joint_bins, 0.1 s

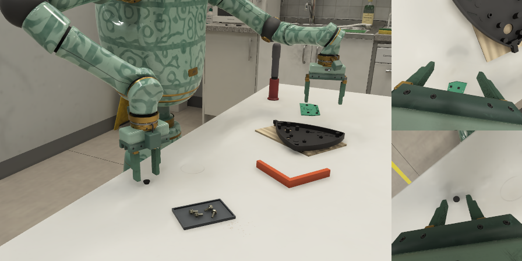R joints -1 85 -40 121 73 -64 82, 254 -412 29, -1 0 -100, 35 94 0, 43. L joints 53 33 -52 81 92 -115 1, 523 241 87, 0 -1 -100, -95 -30 1, 100. Torso joints 349. Base. Camera 783 -1113 455, -46 82 -34, 87 49 0

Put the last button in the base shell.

128 126 128 127 127 127 127 61 128 128 128 128 128 128 128 232 128 128 128 128
